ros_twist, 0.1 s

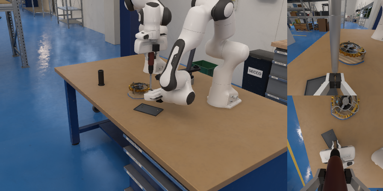R 459 178 304, 0 0 -100, -100 0 0, 35. L 457 191 103, 17 -97 -18, -98 -17 0, 2. Camera 1313 1358 713, -52 -76 -40, -83 56 2

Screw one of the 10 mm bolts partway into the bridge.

right_twist: {linear: {x: 0.006, y: -0.005, z: -0.012}, angular: {x: 0.00, y: 0.00, z: 0.00}}
right_gripper: {position: 0.025}
left_twist: {linear: {x: 0.000, y: 0.000, z: 0.000}, angular: {x: 0.00, y: 0.00, z: 0.00}}
left_gripper: {position: 0.000}
